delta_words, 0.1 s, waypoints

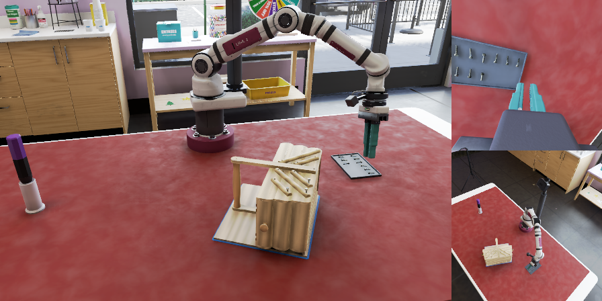R 402 490 946, -4 97 -25, 31 -23 -92, 10. Camera 570, -1 45 90, 100 2 0

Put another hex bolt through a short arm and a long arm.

R right 12 down 33 away 12 tipaway 5 cw 6 tipright 5
